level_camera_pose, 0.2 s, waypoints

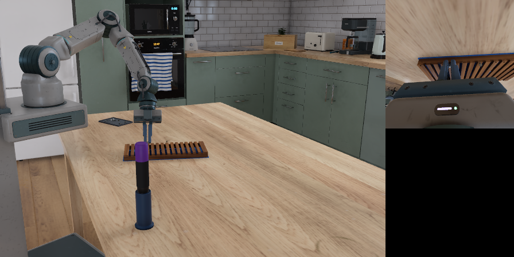R -181 479 1558, 1 90 -43, 99 4 12, 6. Base. Camera 513, 0 27 96, 100 0 0
R455620640501590457599504512006 B500500500

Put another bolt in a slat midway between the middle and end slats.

R454620640501591458599504512000
